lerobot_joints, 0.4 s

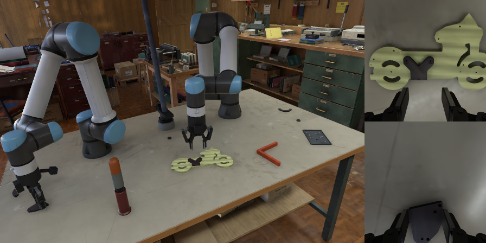R joints -60 6 138 145 90 9, 363 -678 785, 0 0 -100, 94 35 0, 46. L joints 35 18 105 124 90 16, 442 -16 870, 1 0 -100, 33 94 0, 47. Camera 1285 -443 1445, -83 35 -44, 42 90 -7
{"right_j1.pos": -59.9, "right_j2.pos": 6.4, "right_j3.pos": 138.3, "right_j4.pos": 144.5, "right_j5.pos": 90.4, "right_j6.pos": 9.4, "right_grip.pos": 54, "left_j1.pos": 35.4, "left_j2.pos": 18.4, "left_j3.pos": 105.1, "left_j4.pos": 124.0, "left_j5.pos": 89.9, "left_j6.pos": 16.2, "left_grip.pos": 55}

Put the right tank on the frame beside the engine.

{"right_j1.pos": -59.3, "right_j2.pos": 3.7, "right_j3.pos": 136.6, "right_j4.pos": 139.3, "right_j5.pos": 91.1, "right_j6.pos": 10.5, "right_grip.pos": 42, "left_j1.pos": 36.7, "left_j2.pos": 16.5, "left_j3.pos": 106.4, "left_j4.pos": 126.1, "left_j5.pos": 91.5, "left_j6.pos": 15.4, "left_grip.pos": 55}
